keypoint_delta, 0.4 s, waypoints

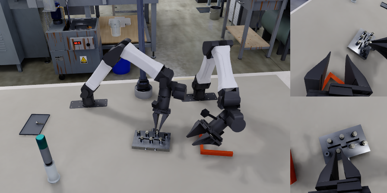R 45 789 861, -18 84 -51, -97 -6 24, 14. L 178 757 762, -72 64 -27, -34 1 94, 45. Camera 847, -1 58 81, 100 1 0

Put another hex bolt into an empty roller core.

R500508500495499501504500500 L500500500501501500501501500
